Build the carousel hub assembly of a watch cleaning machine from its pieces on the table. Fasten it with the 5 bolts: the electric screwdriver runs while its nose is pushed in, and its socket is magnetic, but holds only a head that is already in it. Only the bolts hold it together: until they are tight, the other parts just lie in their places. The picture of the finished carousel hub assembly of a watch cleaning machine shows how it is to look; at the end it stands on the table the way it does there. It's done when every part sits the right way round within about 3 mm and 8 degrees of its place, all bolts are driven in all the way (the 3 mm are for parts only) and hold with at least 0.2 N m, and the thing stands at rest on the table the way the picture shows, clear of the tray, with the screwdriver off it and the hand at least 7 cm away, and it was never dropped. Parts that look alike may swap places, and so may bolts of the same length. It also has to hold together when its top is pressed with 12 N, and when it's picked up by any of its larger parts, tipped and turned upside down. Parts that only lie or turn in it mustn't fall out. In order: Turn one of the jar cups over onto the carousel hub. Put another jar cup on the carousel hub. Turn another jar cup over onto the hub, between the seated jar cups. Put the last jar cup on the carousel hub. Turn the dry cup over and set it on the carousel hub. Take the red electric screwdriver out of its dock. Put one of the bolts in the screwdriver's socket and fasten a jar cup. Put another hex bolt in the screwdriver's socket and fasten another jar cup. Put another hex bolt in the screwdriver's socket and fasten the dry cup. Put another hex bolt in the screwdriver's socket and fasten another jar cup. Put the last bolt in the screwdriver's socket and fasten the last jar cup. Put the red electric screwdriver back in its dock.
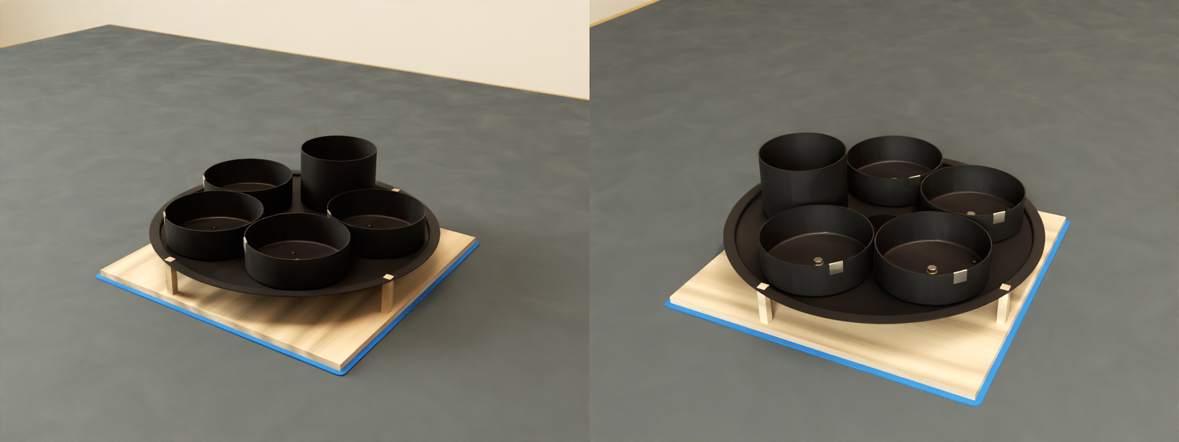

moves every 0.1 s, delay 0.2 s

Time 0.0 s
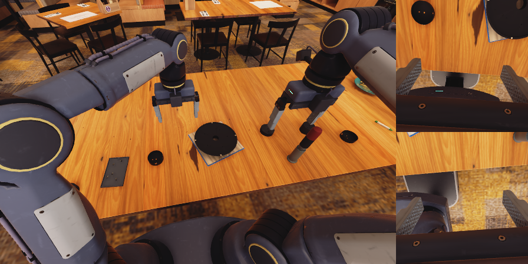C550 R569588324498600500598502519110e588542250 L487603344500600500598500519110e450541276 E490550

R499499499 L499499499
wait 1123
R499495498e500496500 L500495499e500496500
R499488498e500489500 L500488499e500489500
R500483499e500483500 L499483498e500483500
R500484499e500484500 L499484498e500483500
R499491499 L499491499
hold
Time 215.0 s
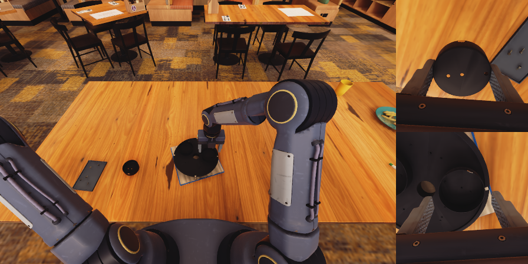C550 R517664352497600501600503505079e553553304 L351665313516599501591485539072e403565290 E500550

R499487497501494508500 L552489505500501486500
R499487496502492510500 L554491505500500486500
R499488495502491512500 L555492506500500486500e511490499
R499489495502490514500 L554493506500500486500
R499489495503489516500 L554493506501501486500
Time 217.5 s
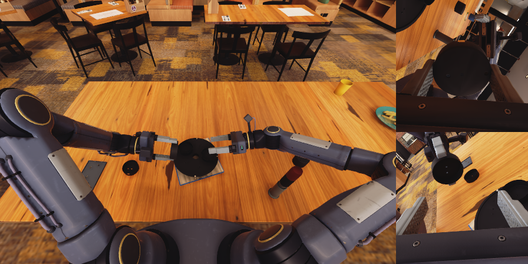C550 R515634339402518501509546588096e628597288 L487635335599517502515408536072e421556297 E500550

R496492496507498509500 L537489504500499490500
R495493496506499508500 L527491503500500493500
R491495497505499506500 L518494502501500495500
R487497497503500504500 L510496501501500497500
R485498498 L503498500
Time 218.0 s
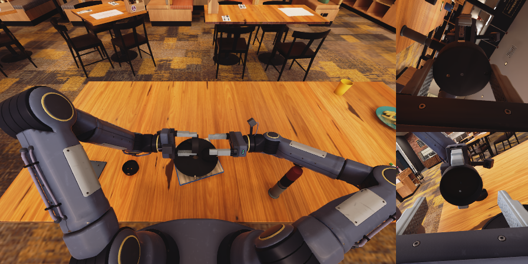C550 R512630337400501499499535594096e630611289 L505629337600500502500406535072e426560304 E500550

R484499498
R484499498
R486500499
R489500499
R491500499
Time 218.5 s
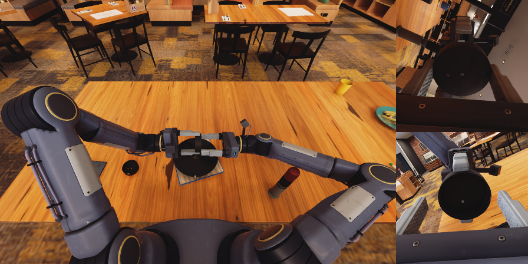C550 R505630337400500499499535594096e627614294 L505629337600500502499406535072e426561305 E500550

R493499499
R496499499500500500460
R498499499500499500460
R499499499500499500460
R499500499500500500460
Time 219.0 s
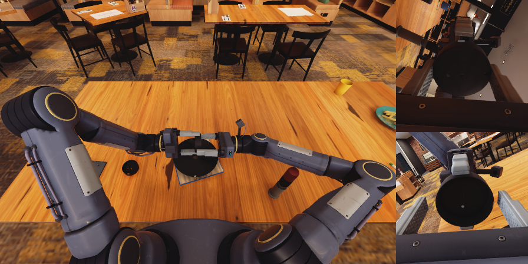C550 R502630337400500499499535594093e626615296 L505629337600500502499406535072e426561305 E500550

R499500498500500500460
R499499497500500500490 L499500501500499500500
R500499497500500500490
R500499497500500500490
hold
R499499497
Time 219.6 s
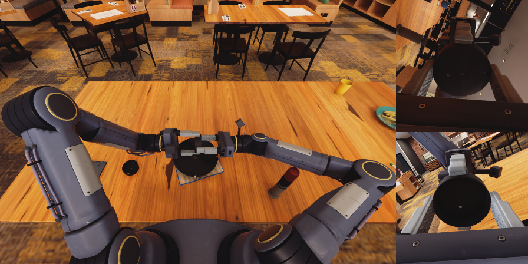C550 R502630337400500499499535594073e626615296 L505629337600500501499406535072e426561305 E500550

hold
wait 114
Re499493502
Re496480504 Le500500501
Re493469505
Re490466506
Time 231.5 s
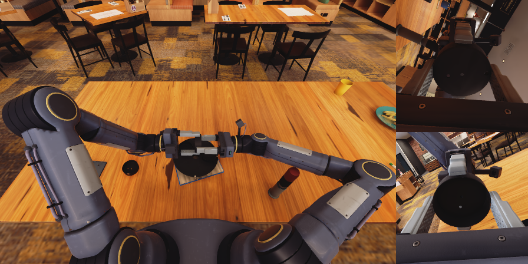C550 R502632337400500500499535594073e625613297 L505631337600500502499406535072e426562306 E500550

Re488461506
Re485461507
Re482461507
Re479461507
Re476462508
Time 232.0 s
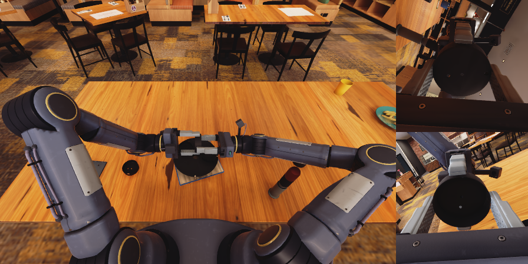C550 R503630337400499500499535594073e619593300 L505629337600500502499406535072e426561305 E500550

Re473463508
Re471465507
Re469468507
Re467470506
Re465472506
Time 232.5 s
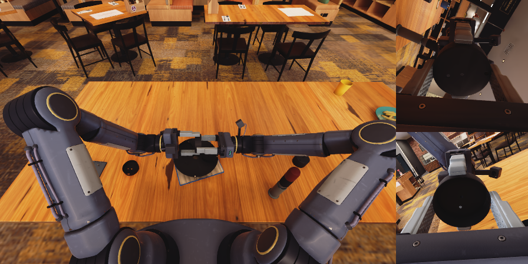C550 R503630338400500500500535594073e605575303 L505629337600500502499406535072e426561305 E500550

Re465475506
Re464478506
Re468483505
hold
hold
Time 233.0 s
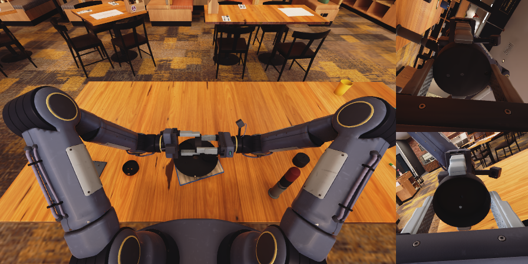C550 R503630338400500500500535594073e588563306 L506629337600500502499406535072e426561305 E500550

hold
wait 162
L500500500500499500518
hold
hold
R500498499501500500500
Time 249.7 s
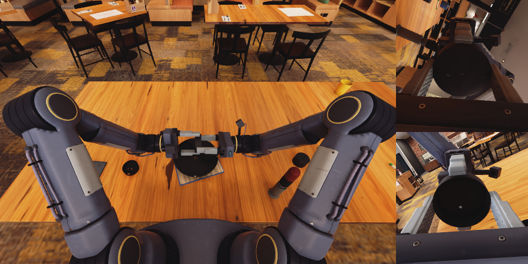C550 R503630338400500500500535594073e587563306 L506629337600499502499406535072e426561305 E500550

hold
R500499499
L499499499
R502499499 L497499499
R504499499 L495500499
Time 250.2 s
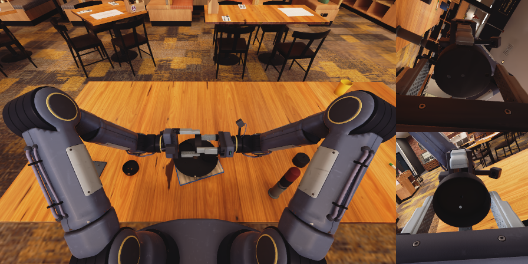C550 R503630337400500500500534594073e587562306 L505629337600500503499406535090e426561305 E500550

R506500499 L492500499
R507501500500500498500 L488500499
R507504503500500494500 L485500499
R506509507501500488500 L481500499502501502500
R503514511501499482500 L480502499506501505500
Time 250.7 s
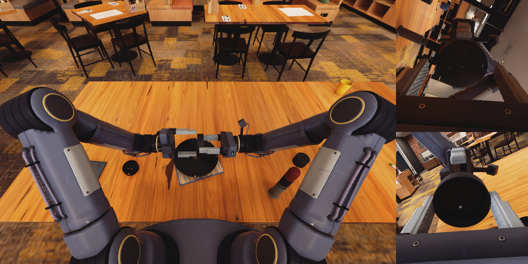C550 R506631339400506500502534594073e587561304 L499630337600500503499406535090e424561304 E500550

R500519515500499476500 L478505499511502507500
R498524520501500469500e470481493 L475509499517503510500
R498527522501500465500 L473511499521504513500
R498528523501500463500 L473514498525505516500
R499528524502499462500 L473516499528507518500
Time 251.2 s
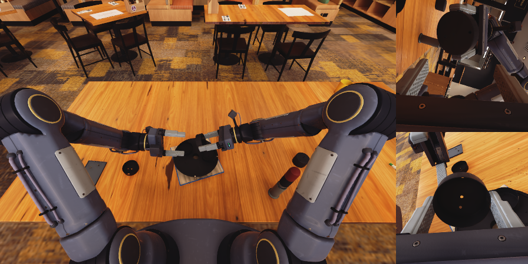C550 R506642347413549499515529595073e575553301 L488633337599515500515402512090e421557298 E500550

R499527525502499461500 L471517500529509519500
R500524524501500462500e430501503 L470516500527511519500
R501525523501499463500 L468515500527513520500
R501524522501499465500 L468514500526515520500
R502523519501499470500 L469514500525517519500
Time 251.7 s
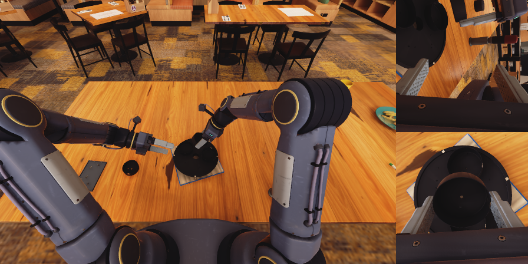C550 R506655360462593499527512595073e544551302 L472642337588548500544420460090e421551290 E500550

R502520514500499477500e449525505 L470515499523519519500
R503517508500500484500 L469515499522521520500
R502513504500500491500 L470514500520521519500
R502509501 L470514500519522519500
R501505499 L469514499517524519500
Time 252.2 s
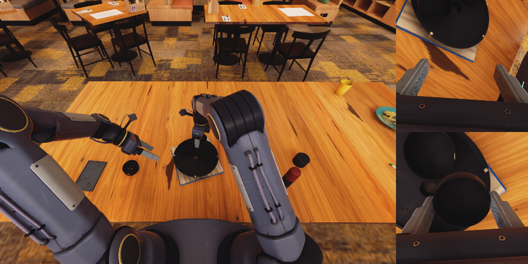C550 R506665367499600500529500596073e521562304 L455650337565576499542462418090e422548284 E500550

L469513499515525519500
L469513499514527520500e507497500
L469512499511527519500
L469512499509528519500
L469513500507527519500
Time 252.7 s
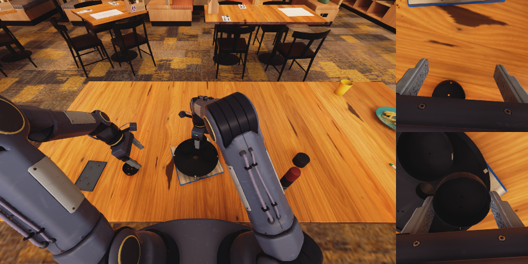C550 R506667367500600500529500596073e521563304 L438658337534594498504496400090e424546283 E500550

L472513500506526518500
L477514500504522515500
L482513500503517511500
L489513500502511508500
L494511499501506505500
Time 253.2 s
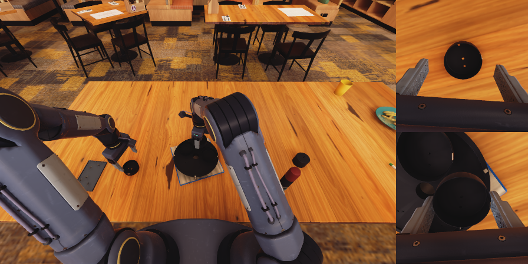C550 R506667367500600500529500596073e521563304 L424665337505600499462501408090e426547287 E500550

L498509499
L500505499500501501500
L501502499
hold
hold
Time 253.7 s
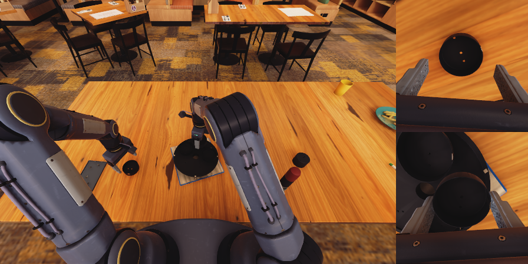C550 R506667367500600500529500596073e521563304 L423670337501600499456499410090e427549290 E500550

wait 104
R501500499 L500502499
R501501499 L500505500
R502502498 L501511500
R502503498 L501516500
R502506499 L501519499
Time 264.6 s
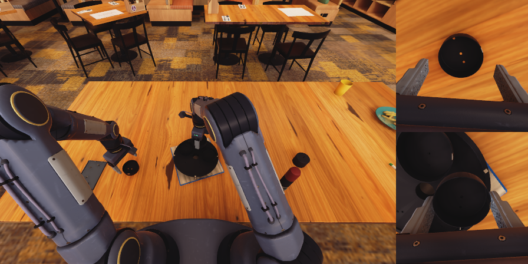C550 R506668367500600500528500596073e521563305 L422672338501600499456499410090e427550292 E500550

R502509499 L501518499501501500500
R501511498 L502515499
R500511498 L502511499
R500509499 L501507499
R501506499 L500504499500500500460
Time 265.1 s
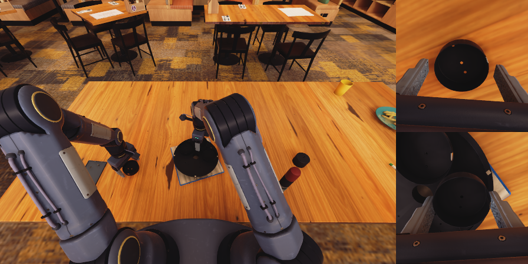C550 R506673367500600500529500596073e520565306 L423681338501600499456500410090e426555298 E500550

R501503500 L500502500500500500460
R501502501 L501500500500500500460
R500502500 L501499499500500500460
R499501498 L501499499500500500490
R500501497 L501499499500500500490
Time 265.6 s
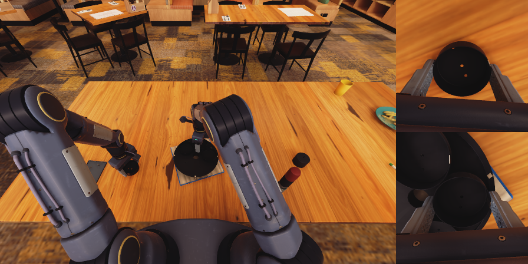C550 R506675367500600500529500596073e520567307 L423683338501600499456500410073e426556299 E500550

R501501496500500500500 L500499499500500500490
R502501497
R503501498
R502501500
R501501501
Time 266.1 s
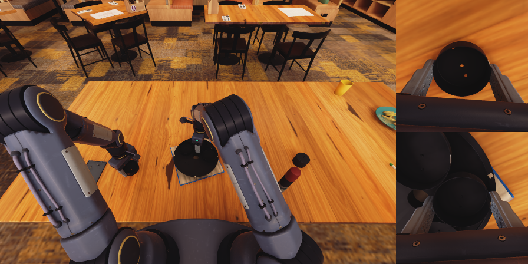C550 R507675367499600501529500596073e520567307 L423683337501600499456500410072e425556299 E500550

R500501500
R500502499
L501499500
hold
hold
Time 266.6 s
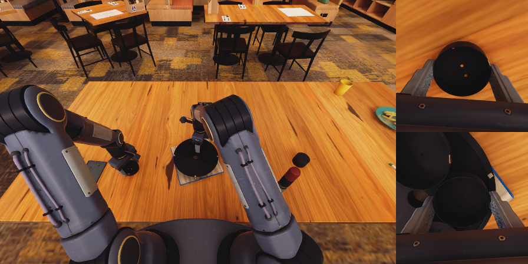C550 R506675367500600500529500596073e520567308 L423683338501600499456500410072e425556299 E500550

hold
hold
hold
hold
hold
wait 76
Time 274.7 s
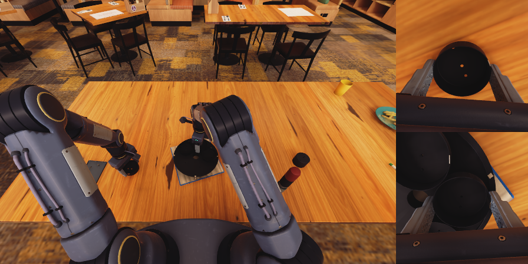C550 R506676367500600500529500596073e519567308 L423683338501600499456500410072e425556299 E500550

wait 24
R501500499
R501498499500499500514
R501498499500499500507
hold
hold
R501498499
R500497499 L501497499
R500494499 L501495499
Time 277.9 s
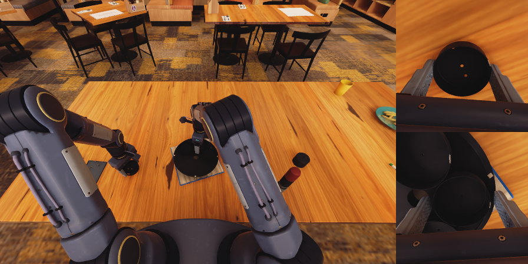C550 R507675367500600500528500596080e520567307 L423683338501600499456500410072e425556299 E500550

R501490499 L501491499e505495497
R501486499 L500487499
R503481499 L501483499500499501500
R505478499e503490492 L503481499500498501500
R511479498 L507481499500494500500
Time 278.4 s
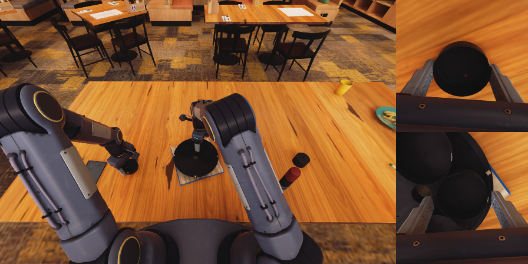C550 R507669367500600500528500596080e521564305 L423678337501600499456500410072e427553296 E500550

R516481497 L511480500500488500500
R525484496500499501500 L517481501500481500500
R534489495 L523483501500475500500
R543493494500498500500 L528486500500470500500
R547496493 L531489500500466500500
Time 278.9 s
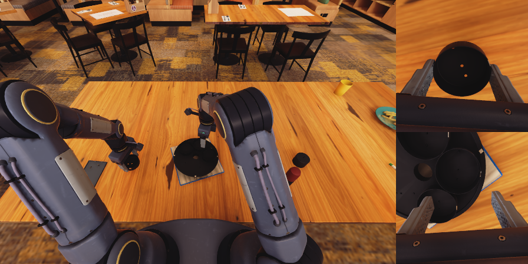C550 R519660366499600500527500596080e528557302 L431668338501600499487500401072e433547291 E500550

R550497492500498500500e524490498 L533493500500464500500
R550498491500498500500 L533496501500463499500
R549499491500498500500 L533498501500463499500
R550499490 L533499502500463500500
R549499491500498500500 L532499502500463500500
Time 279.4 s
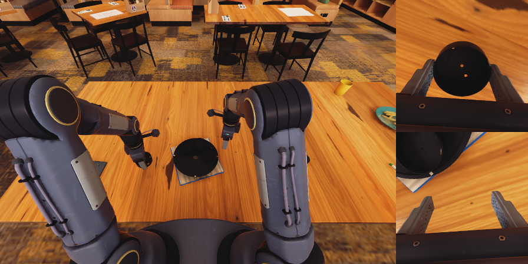C550 R542660362499600500524500597080e542551301 L446665339502600500545499411072e446545291 E500550

R548499492 L530500502500464499500e533501503
R548499492500498499500 L529499502500463499500
R548499492500498499500e522499499 L529497502500464500500
R549499491500498500500 L530496502500463500500
R549499490500498500500 L531496501500464500500
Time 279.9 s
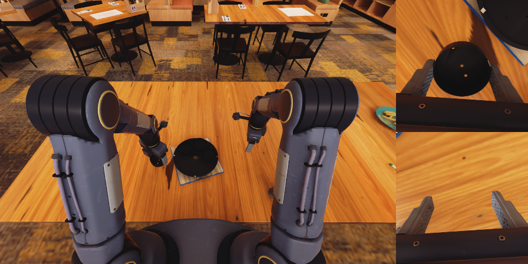C550 R568659359500600500521500598080e556549300 L462665340501600500591499459072e463545292 E500550

R550498491500498500500 L532496501500463500500
R550498492e522504500 L532495502501463500500
R548497492500499500500 L530496503501465500500
R547497492500498500500 L528498501500466499500
R546497492 L523501501500471499500
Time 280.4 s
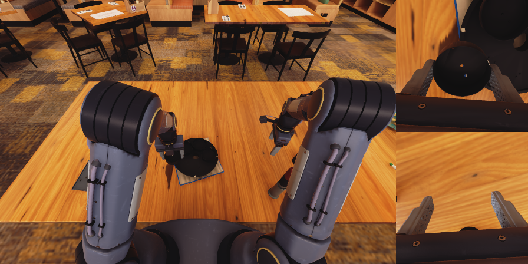C550 R594659355499600500518500598080e569550299 L479663342500600501597500524072e481547288 E500550

R546498492500498499500 L517504500500477500500
R546500492500498499500 L512505500500484500500
R544501492500498500500e519511505 L508506499500489500500
R537504493 L504506499
R531506494500499499500 L501505500
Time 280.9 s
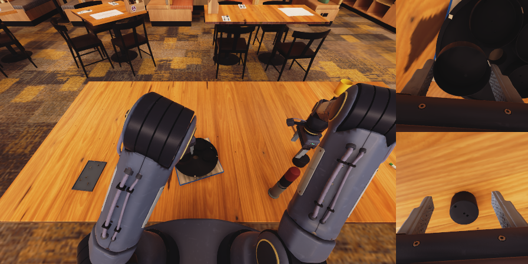C550 R619659351499600500514500599080e580554300 L488665343500600501581500559072e491551287 E500550

R521508496
R514509497501499500500 L499501499
R507508498
R502506499
R499503500
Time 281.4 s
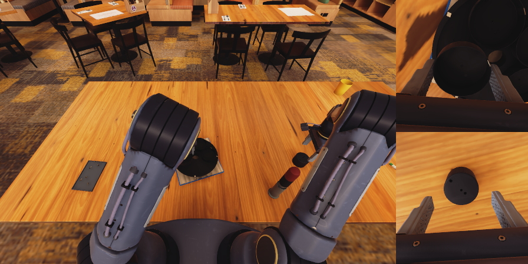C550 R630663350499600501512499599080e587559302 L488667343500600501580499560072e491552288 E500550

hold
L499499499501499500500
hold
L499499499500500500500
hold
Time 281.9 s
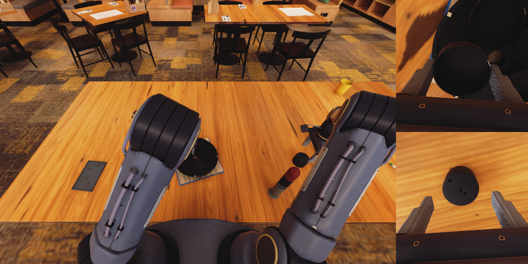C550 R630664350499600501512499599080e587559302 L488667343500600502580499560072e491552287 E500550

hold
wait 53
R499502499 L499500499
R500505499 L499501499
R500512498 L498503498
R500517498500501500500 L498504498
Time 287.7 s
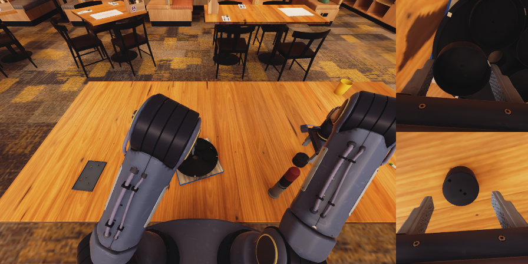C550 R630665350499600501512499599080e587560303 L488667343500600501580499560072e492552288 E500550

R499521498 L498506498
R498522498500501499500 L498509499
R499519499500501499500 L499512499
R499515500 L499512499
R499509499 L499510499
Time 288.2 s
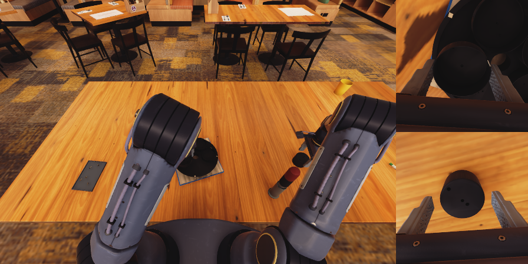C550 R630676349500600500514500599080e589565307 L488671342500600501580499560072e492554290 E500550

R499505499500500500460 L499506499
R499502499500500500460 L499503500
R499500499500500500460 L499502501
L499501500
R499498499500500500460 L498501498
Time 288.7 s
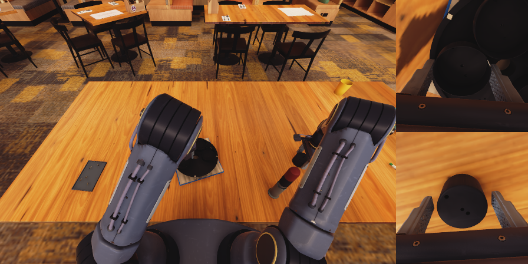C550 R630680349500600500514500599069e590567308 L487675343500600501580500560072e492556292 E500550

R499499499500500500490 L498501497
R499499500501500500490 L500502496
R499499500501500500490 L501502496e507504500
L502502498
L501503499
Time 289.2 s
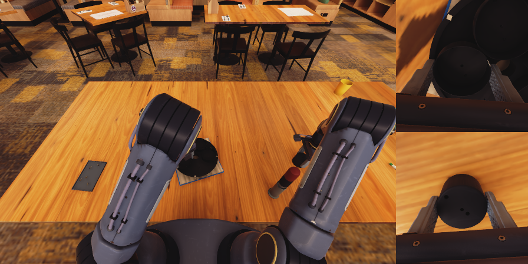C550 R630680349500600501514499599061e590567308 L488675343500600502580499560072e493556292 E500550

L499502501
hold
L499502499
hold
hold
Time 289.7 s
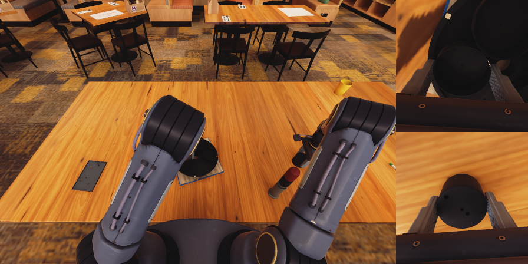C550 R630680350500600501514499599061e590567308 L488676343500600501580500560073e493557293 E500550

hold
hold
hold
hold
L499502499
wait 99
L499501499
L499500499
L499499499500500500514
L499499499500500500507
hold
hold
hold
hold
